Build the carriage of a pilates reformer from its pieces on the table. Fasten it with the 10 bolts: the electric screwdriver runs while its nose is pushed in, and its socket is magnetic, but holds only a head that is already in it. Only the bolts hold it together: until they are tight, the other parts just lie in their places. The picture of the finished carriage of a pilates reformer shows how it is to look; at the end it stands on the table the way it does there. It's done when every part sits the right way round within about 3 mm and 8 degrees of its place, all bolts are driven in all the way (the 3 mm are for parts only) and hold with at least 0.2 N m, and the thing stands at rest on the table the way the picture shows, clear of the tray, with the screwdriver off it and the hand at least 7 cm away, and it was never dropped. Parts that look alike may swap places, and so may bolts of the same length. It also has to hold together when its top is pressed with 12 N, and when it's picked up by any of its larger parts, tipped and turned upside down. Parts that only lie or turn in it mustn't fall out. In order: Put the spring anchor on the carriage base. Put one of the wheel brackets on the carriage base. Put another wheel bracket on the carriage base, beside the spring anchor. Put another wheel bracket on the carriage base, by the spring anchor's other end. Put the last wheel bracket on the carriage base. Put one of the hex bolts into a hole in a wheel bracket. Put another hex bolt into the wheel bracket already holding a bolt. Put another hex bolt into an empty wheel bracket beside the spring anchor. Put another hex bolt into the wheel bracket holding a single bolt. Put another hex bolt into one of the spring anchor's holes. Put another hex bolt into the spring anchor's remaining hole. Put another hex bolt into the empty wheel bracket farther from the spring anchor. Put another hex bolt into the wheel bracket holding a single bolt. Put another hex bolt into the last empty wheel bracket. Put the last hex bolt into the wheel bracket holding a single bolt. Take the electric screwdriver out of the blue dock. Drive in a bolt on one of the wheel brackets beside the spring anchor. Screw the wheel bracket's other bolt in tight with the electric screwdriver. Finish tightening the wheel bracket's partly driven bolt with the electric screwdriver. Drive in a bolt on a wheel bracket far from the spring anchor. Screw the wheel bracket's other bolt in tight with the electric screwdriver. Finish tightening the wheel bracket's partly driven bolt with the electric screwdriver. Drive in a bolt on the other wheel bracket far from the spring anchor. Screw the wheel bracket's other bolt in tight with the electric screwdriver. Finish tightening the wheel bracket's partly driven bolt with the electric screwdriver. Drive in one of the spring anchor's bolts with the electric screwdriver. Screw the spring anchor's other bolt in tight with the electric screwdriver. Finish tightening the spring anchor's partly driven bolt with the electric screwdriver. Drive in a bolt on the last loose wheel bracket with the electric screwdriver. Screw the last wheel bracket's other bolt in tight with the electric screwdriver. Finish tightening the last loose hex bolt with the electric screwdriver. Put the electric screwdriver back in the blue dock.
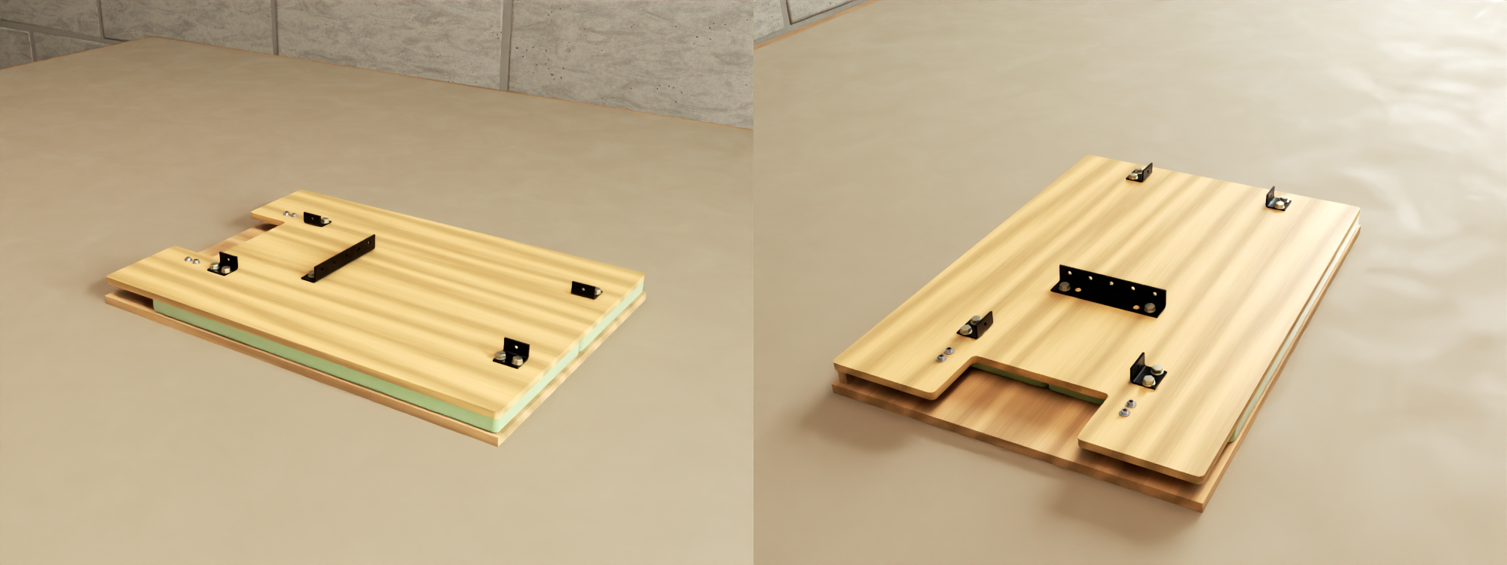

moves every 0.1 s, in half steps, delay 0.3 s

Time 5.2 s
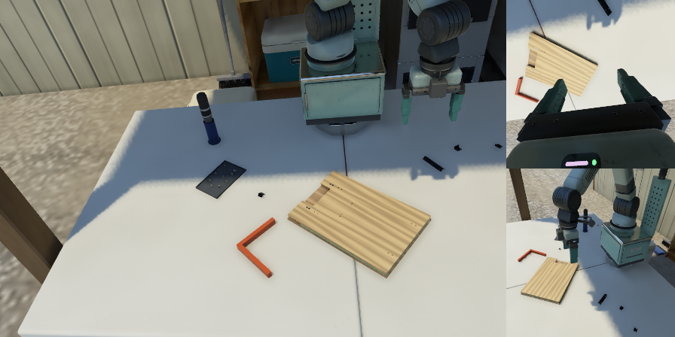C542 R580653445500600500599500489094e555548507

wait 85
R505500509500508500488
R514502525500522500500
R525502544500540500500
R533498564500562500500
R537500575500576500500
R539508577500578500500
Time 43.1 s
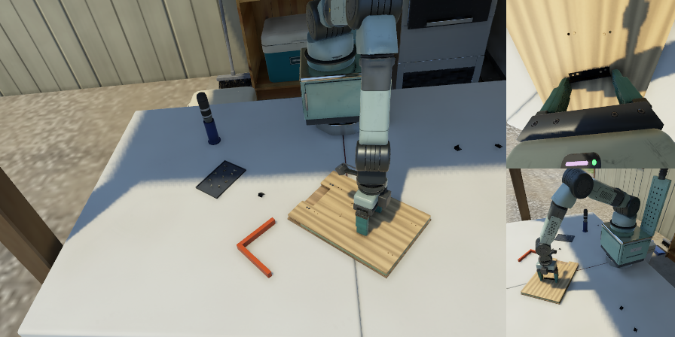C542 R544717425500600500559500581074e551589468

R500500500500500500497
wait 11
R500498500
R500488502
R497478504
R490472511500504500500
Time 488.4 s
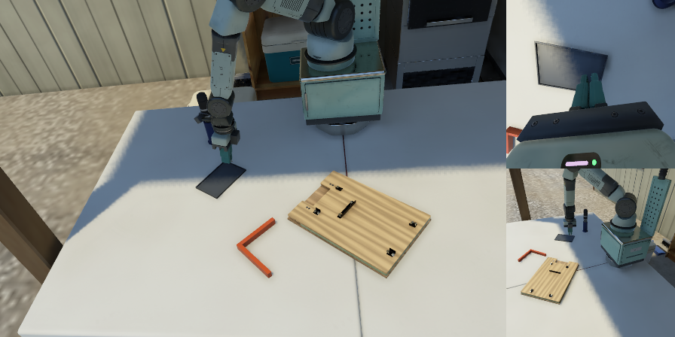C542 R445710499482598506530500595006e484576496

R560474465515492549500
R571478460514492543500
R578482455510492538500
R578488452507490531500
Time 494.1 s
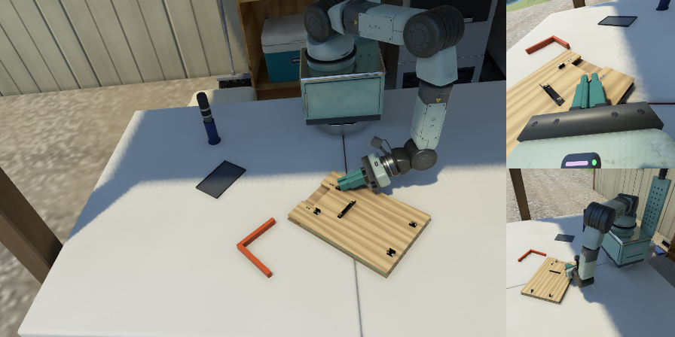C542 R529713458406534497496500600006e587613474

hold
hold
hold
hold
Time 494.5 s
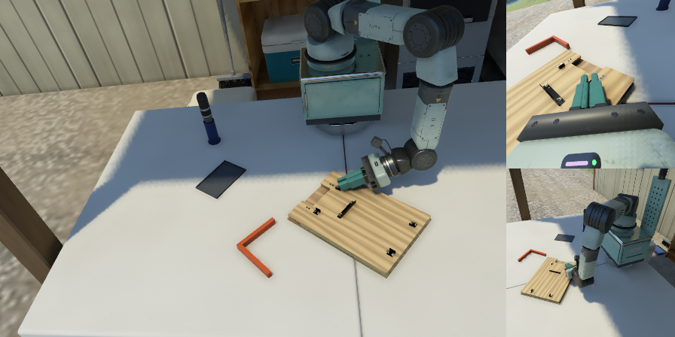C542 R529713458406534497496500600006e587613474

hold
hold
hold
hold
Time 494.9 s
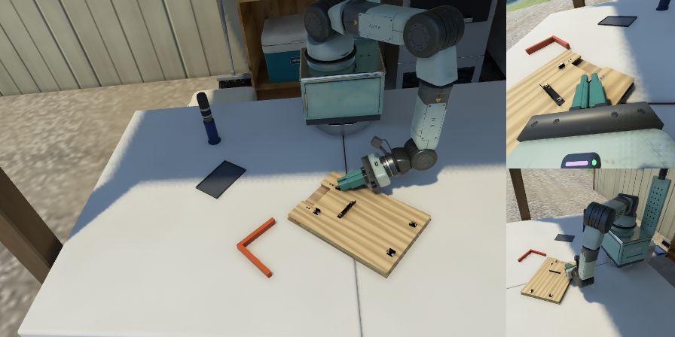C542 R529713458406534497496500600006e587613474

hold
hold
hold
hold
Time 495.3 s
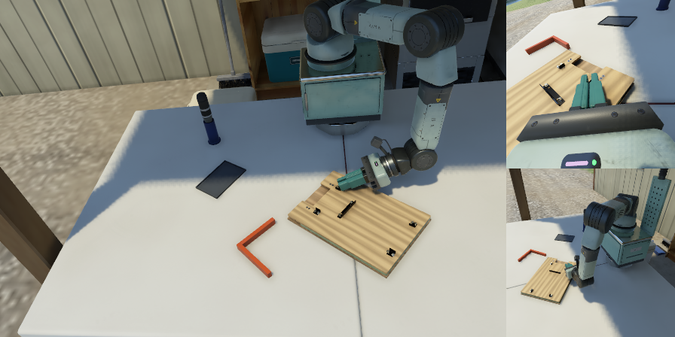C542 R529713458406534497496500600006e587613474

hold
hold
hold
hold
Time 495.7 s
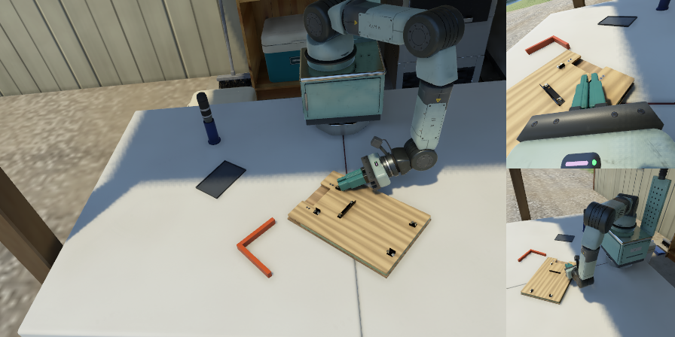C542 R529713458406534497496500600006e587613474

hold
hold
hold
hold
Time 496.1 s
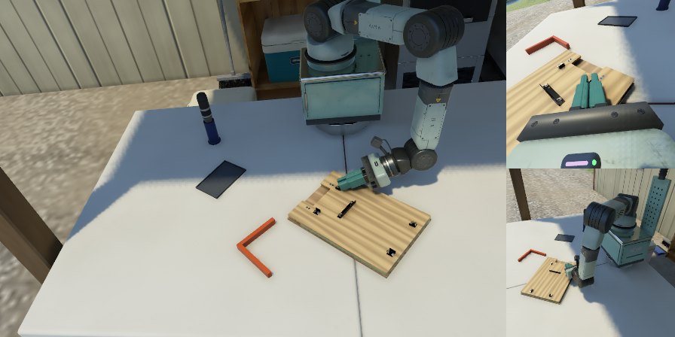C542 R529713458406534497496500600006e587613474

hold
hold
hold
hold
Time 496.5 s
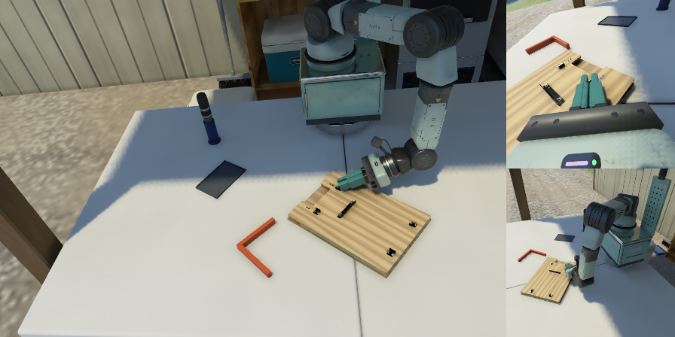C542 R529713458406534497496500600006e587613474

hold
hold
hold
hold
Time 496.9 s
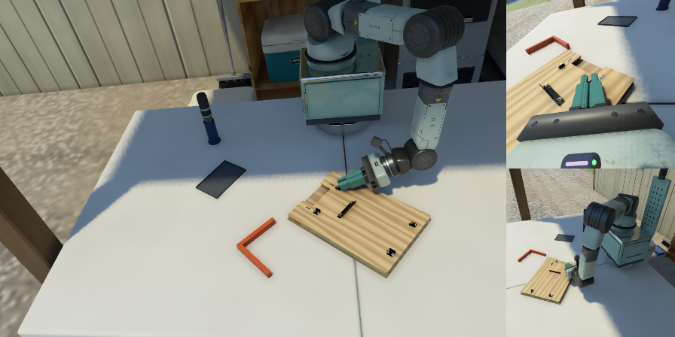C542 R529713458406534497496500600006e587613474

hold
hold
hold
hold
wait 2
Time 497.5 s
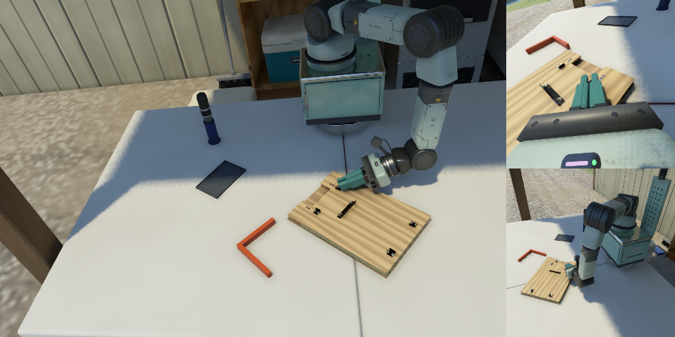C542 R529713458406534497496500600006e587613474

hold
hold
hold
hold
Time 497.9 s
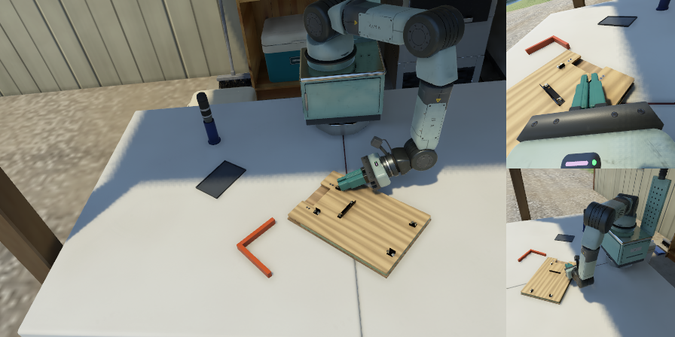C542 R529713458406534497496500600006e587613474

hold
R500500500500500500504
hold
R500498500
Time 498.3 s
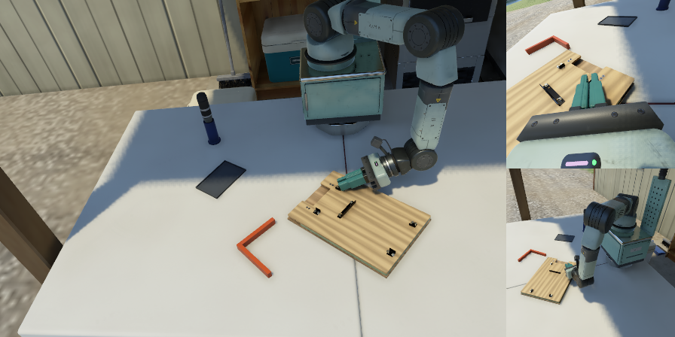C542 R529713458406534497496500600006e587613474

R500494500
R500486500e492486499
R498474500
R498464500500500500540
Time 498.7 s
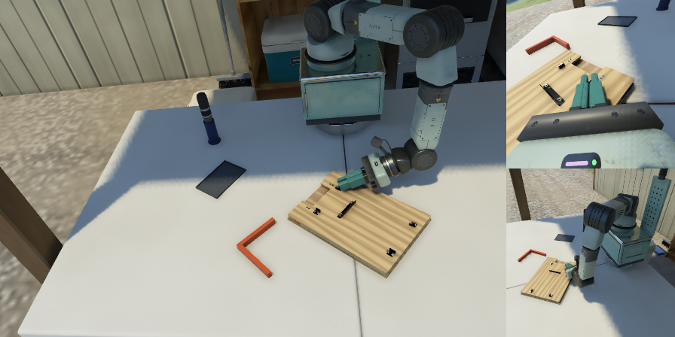C542 R529713458406534497496500600006e587613474

R498456498500500500540
R500444498500500500534
R500424498
R502416500501502492500
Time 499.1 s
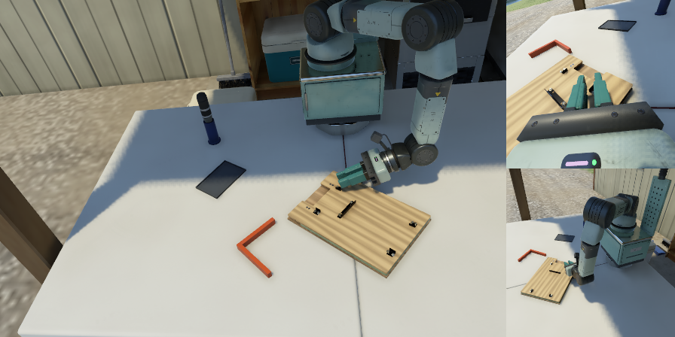C542 R529707458406534496496500600024e586607474

R499432506500502472500
R492448511501504456500
R485446516500510447500
R480442523500518447500
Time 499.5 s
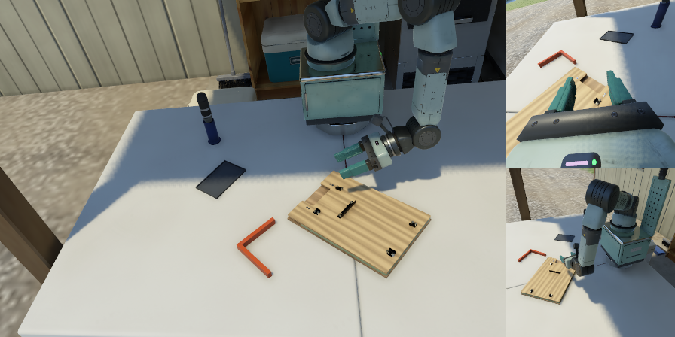C542 R529692458407536497496500600058e582591478

R471440532498528451500
R460442536495538457500
R447448542492546460500
R438454545491552466500
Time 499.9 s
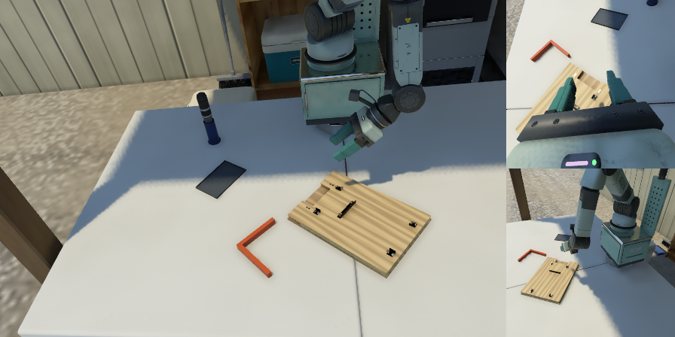C542 R526680462426567503504500600058e562564488

R432464548490558472500
R427474551488562476500
R425482553487564480500
R425490553486566484500
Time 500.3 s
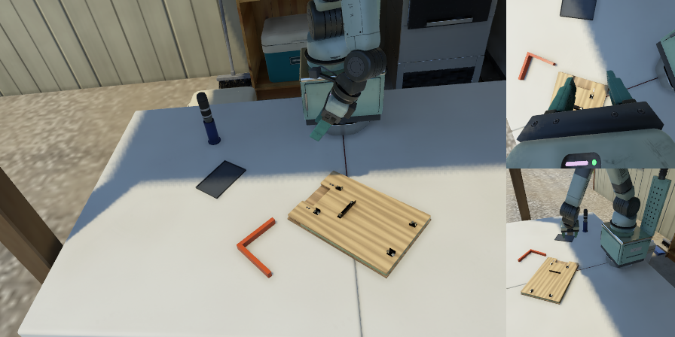C542 R515668471454587518537501593058e541548504

R425498551486568488500
R423500553485570492500
R422500557485570494500
R426498561486568496500
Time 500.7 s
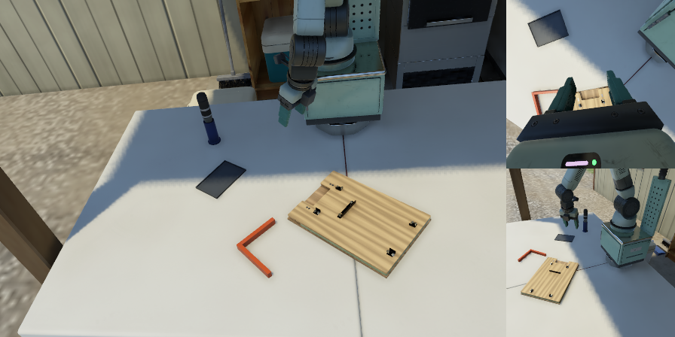C542 R497664484482595524580500560058e526543516

R425498567488572498500
R427500566490570500500
R425502567490572502500
R424500569489574504500
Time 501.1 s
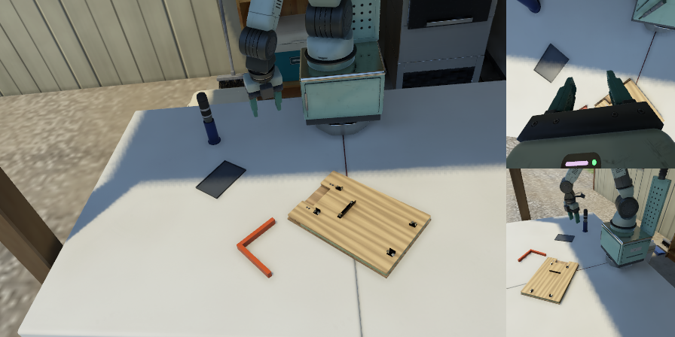C542 R482664495497598519599500516058e519542520

R424500571491574505500
R422500571493574505500
R418502570495574505500
R419504566495572507500
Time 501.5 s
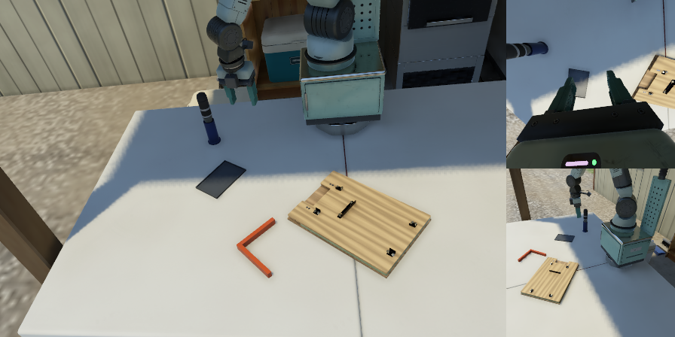C542 R466664510505599510592500461058e511543525

R421506563497570508500
R424506561499566506500
R421506565499562506500
R428508562499552506500
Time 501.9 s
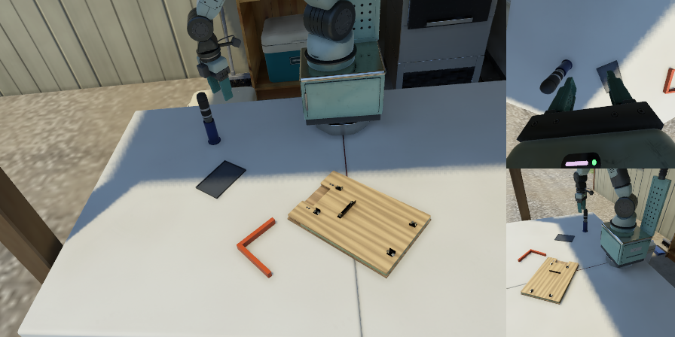C542 R448664525504600502556500417058e501546527

R453514539499530504500
R477516517500512502500
R491508507
R498502502
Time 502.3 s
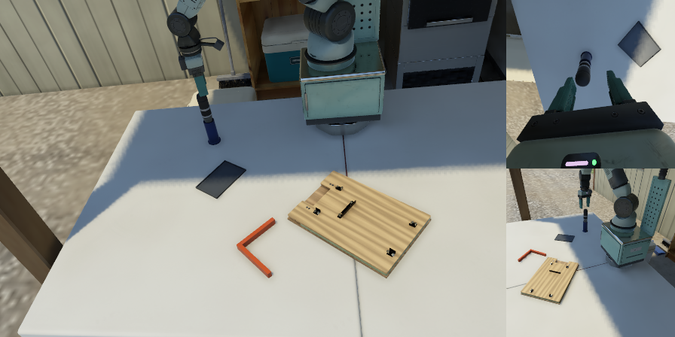C542 R430666540500600500511500401058e488553528

hold
hold
hold
hold
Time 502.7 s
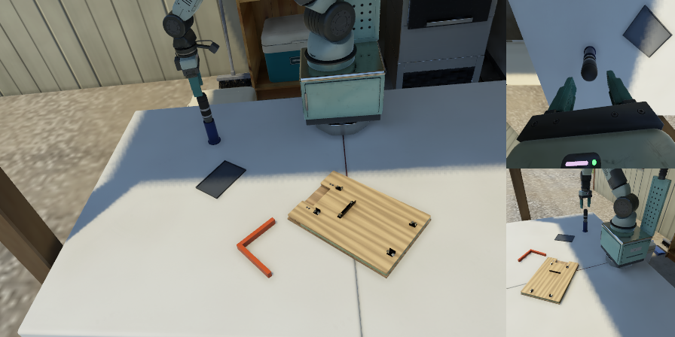C542 R428668542500600500508500400058e487554528

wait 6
R500506500
R502516502
R502528502
R500538502
R499550504
R501564506
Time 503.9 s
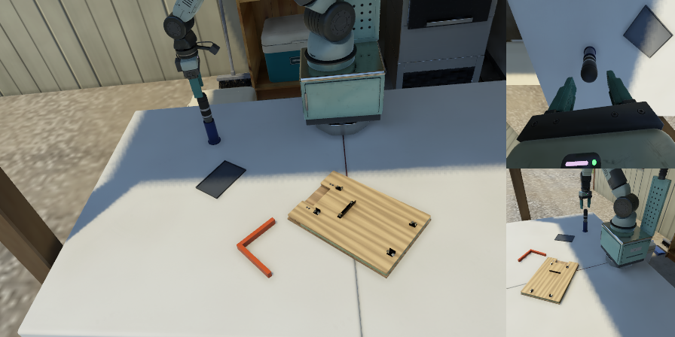C542 R428670542500600500508500400058e485555528

R501564504
R502556500
R500538498
R502524498
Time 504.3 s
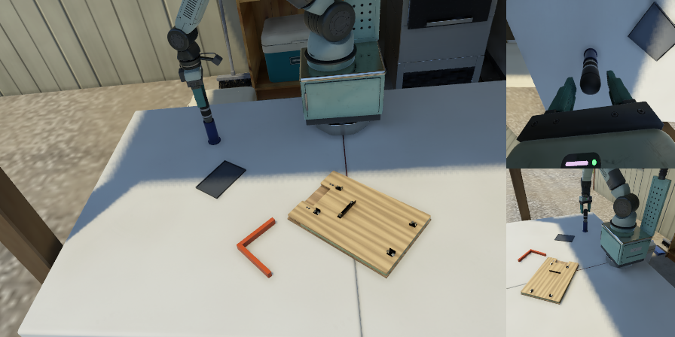C542 R428680542500600500508500400058e480560528

R502514498
hold
R500502500
R500500500500500500460
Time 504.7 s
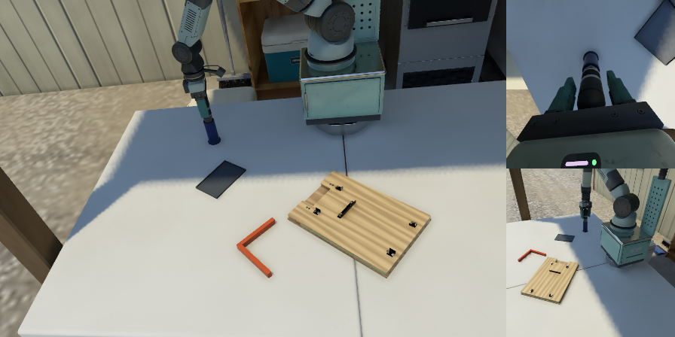C542 R428689542500600500508500400058e474565528

R500500500500500500460
R500500500500500500460
R500500500500500500460
R500500500500500500464
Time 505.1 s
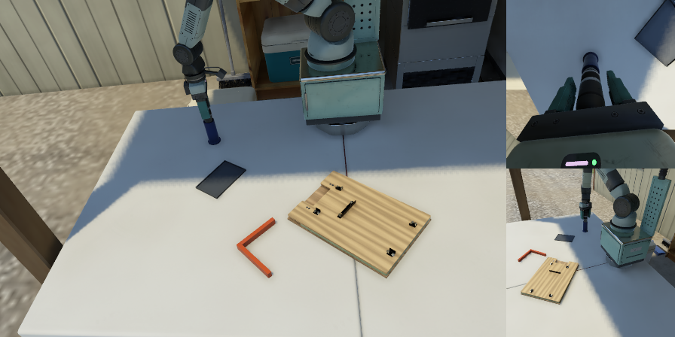C542 R429690542500600500508500400058e474565528

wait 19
R498490500
R498476500
R498448498
R498422498
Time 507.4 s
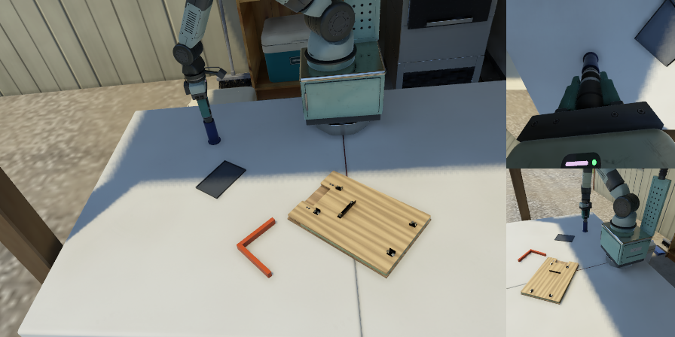C542 R429690542500600500508500400036e474565528

R500408500
R504402499
R511424494
R520448487
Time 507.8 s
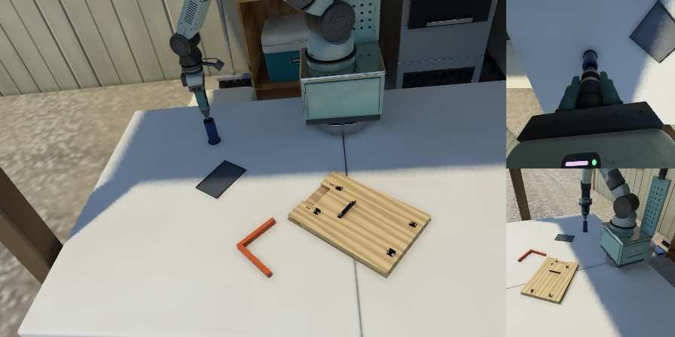C542 R428677542500600500508500400036e483557528

R542466466
R561476447
R573484434
R573488433
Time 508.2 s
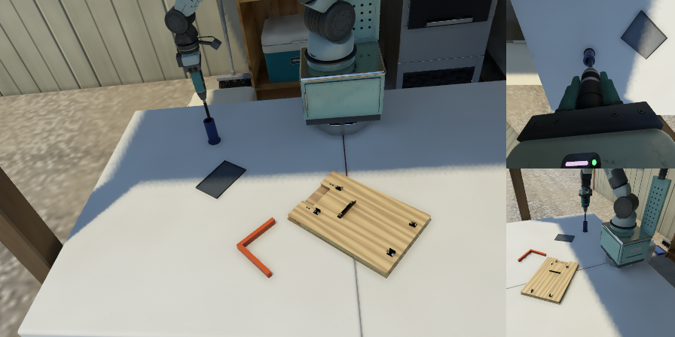C542 R432663540500600500508500400036e494549528

R573490434
R573492436
R571496436
R569500432
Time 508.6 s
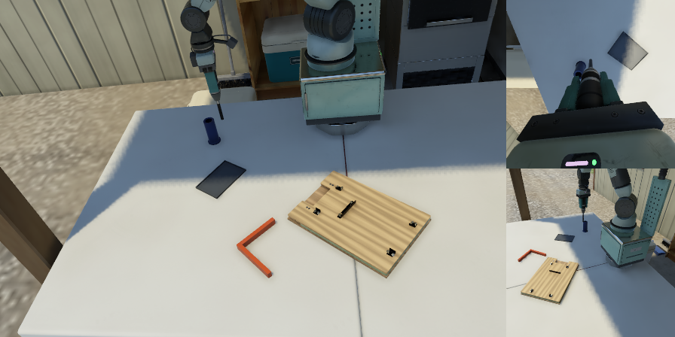C542 R446660527500600500508500400036e505545527

R570498430
R569496434
R569494434
R569494432
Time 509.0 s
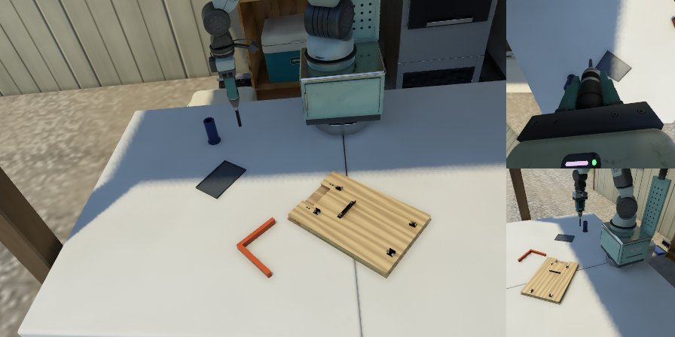C542 R462659513500600500508500400036e516541527

R571496432500502500500
R574500431
R575500433
R577500437
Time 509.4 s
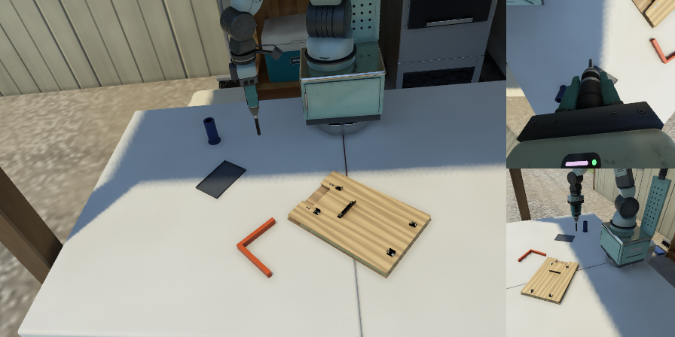C542 R477659498500600500508500400036e524540527

R578502441
R580506444
R581512446
R579518446
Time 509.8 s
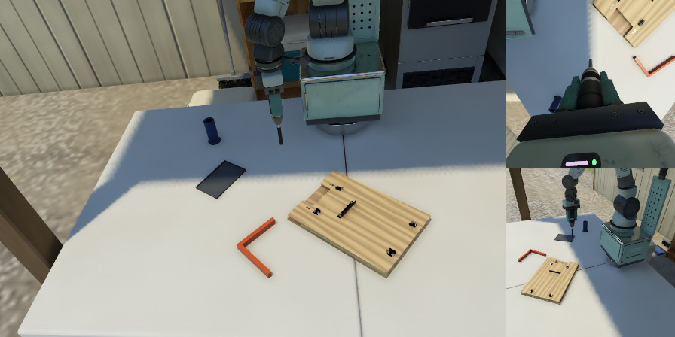C542 R496659481500600500507501400036e531540523

R575526447
R571536450
R557554460
R541570468
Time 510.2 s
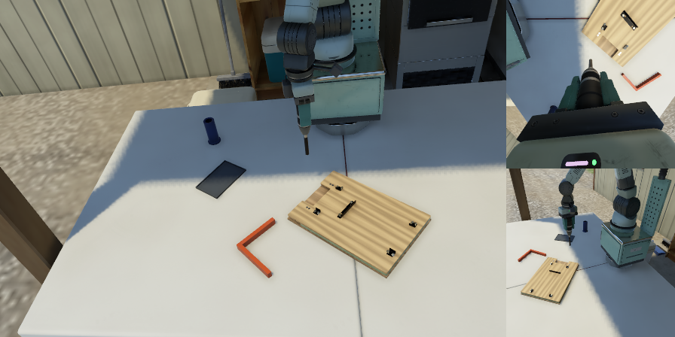C542 R511662471500600501507501400036e536541518

R521562483
R503544494
R498520500
R498504502
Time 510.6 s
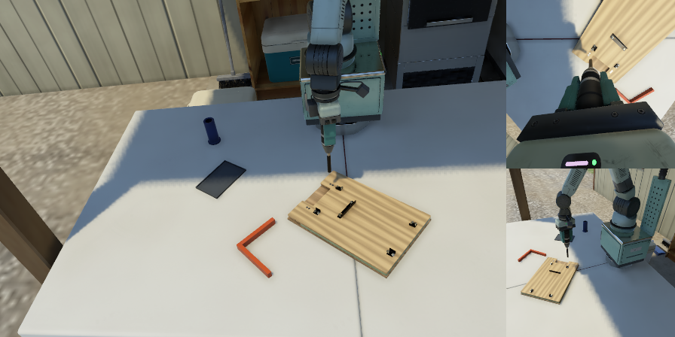C542 R524674462500600501507501400036e541548504

hold
hold
hold
hold
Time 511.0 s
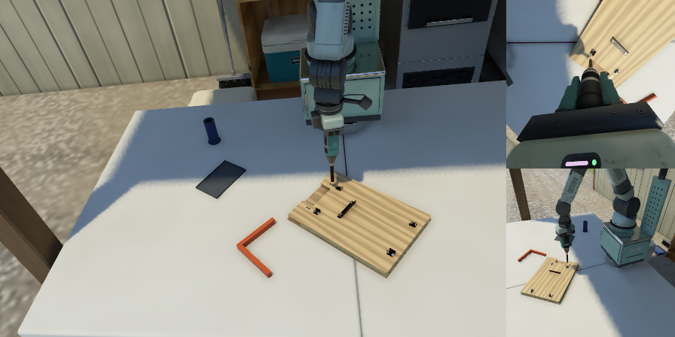C542 R525680461500600500507500400036e540551499

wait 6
R502502498
R511510496
R517514495
R517512495
R513508496
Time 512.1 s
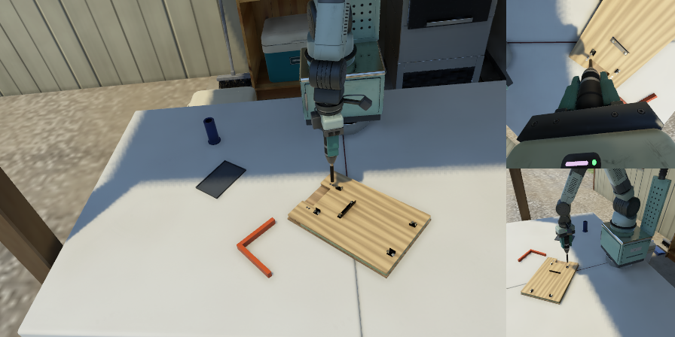C542 R525681461500600500507500400036e540551499

R509508497
R504506499
R502504500
R500502502
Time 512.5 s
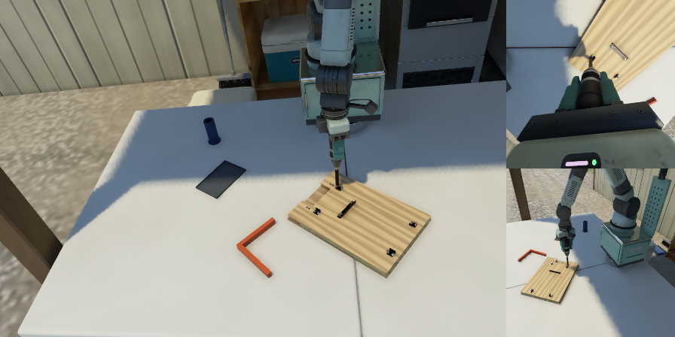C542 R528684460500600500507500400036e542553496

R495500503
R494500501
R497502495
R499500494
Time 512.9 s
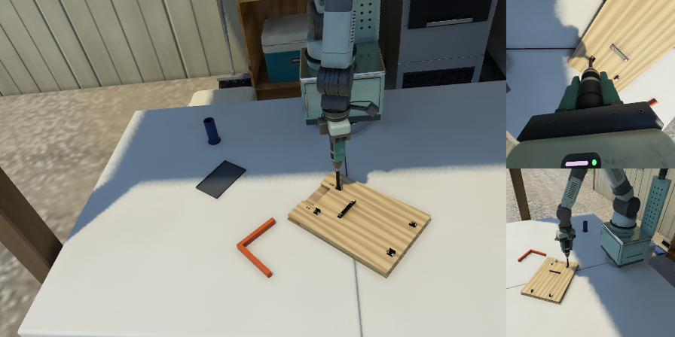C542 R529685460500600500507500400036e542554495

R501498494
R503498496
R500500502
R499502506
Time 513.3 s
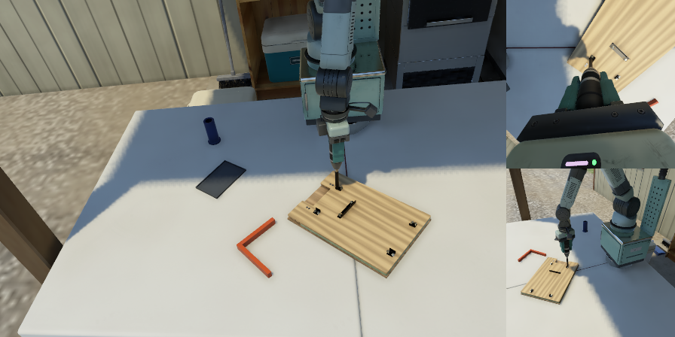C542 R528685459500600501507501400036e541554495

R505500507
R509500507
R506500503
R500498498
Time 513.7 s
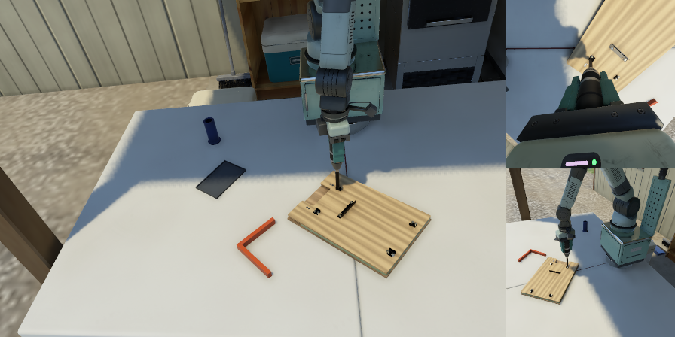C542 R528685459500600499507499400036e541554495

R502498498500500498500
R504498499
R506498499
hold
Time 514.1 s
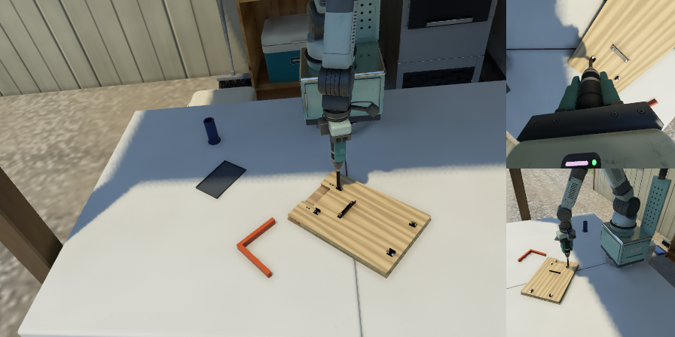C542 R529685460500600500507500400036e542554495

R498500498
R496500497
R496498497
hold
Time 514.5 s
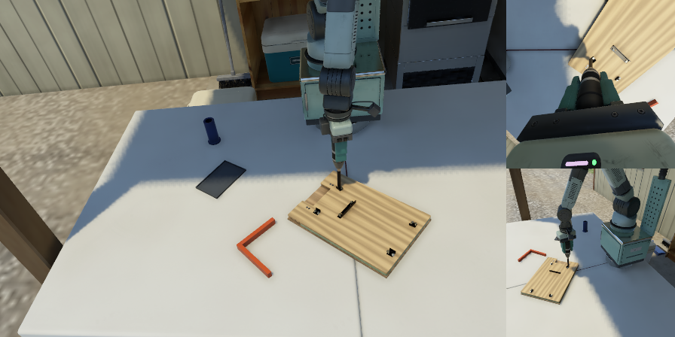C542 R530685460499600501507501400036e543554495

hold
hold
hold
hold
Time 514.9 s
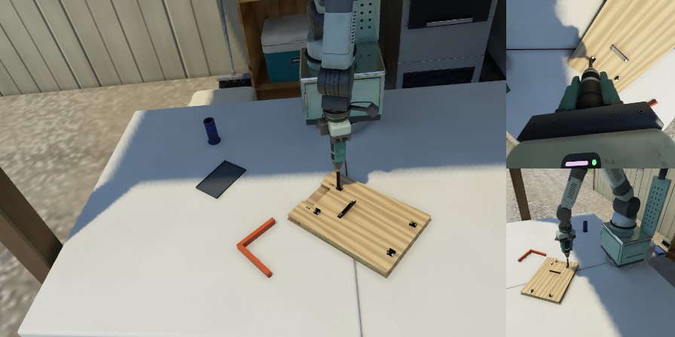C542 R529685460500600500507500400036e542554495

hold
hold
hold
hold
